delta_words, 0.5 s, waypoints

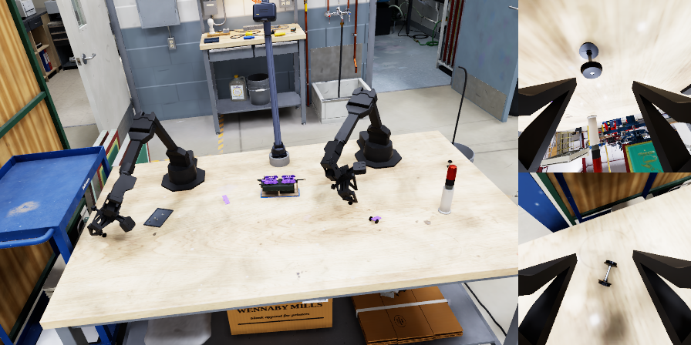R -727 963 1243, -61 78 15, 24 0 97, 66. L 309 962 1348, 57 82 8, 18 -22 96, 66. Camera 1003, -5 52 85, 100 9 0

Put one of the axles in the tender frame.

L left 18 up 15 near 3 tipnear 6 cw 1 tipright 8 close 28
